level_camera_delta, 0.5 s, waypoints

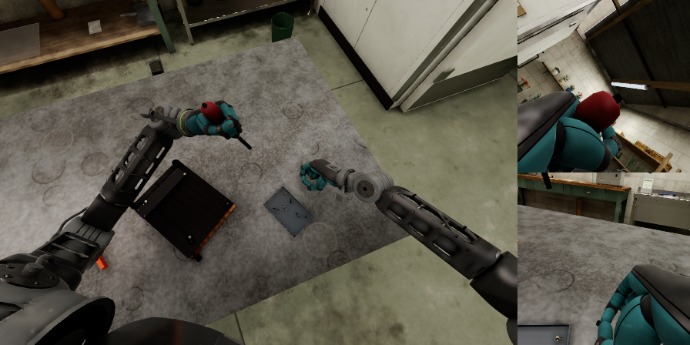R 148 677 229, -44 89 -14, -38 -4 92, 0, tips 18 41 106, 19 53 107, 7 45 63, -10 43 56. L -51 378 219, 55 -18 -82, -73 36 -58, 0, tips 35 -62 103, 20 -36 70, 5 -35 69, -9 -31 64. Base. Camera 736, 0 93 36, 100 0 0

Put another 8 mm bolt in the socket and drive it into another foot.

R505475479487505539501t501504497i500495497m500500500r500500500 L578526429506499490500t500499500i502490485m500491489r499490490
